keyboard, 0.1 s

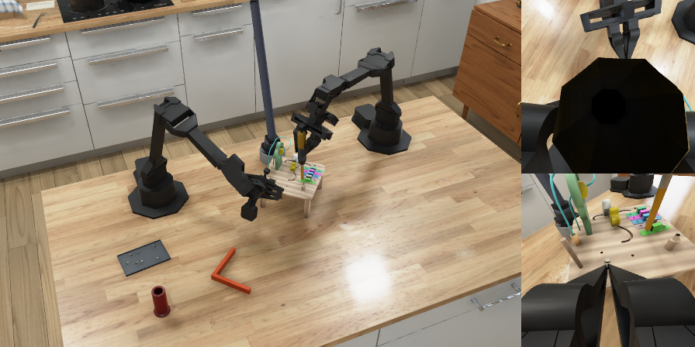R 20 1189 1421, 38 57 73, 87 4 -49, 2. L 118 1076 1453, -33 90 -27, -68 -3 73, 28. Camera 1310, -1 63 78, 100 1 0

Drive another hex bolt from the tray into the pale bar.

R> d16 r4 w9 i2 q2 l2 x2 L> x5
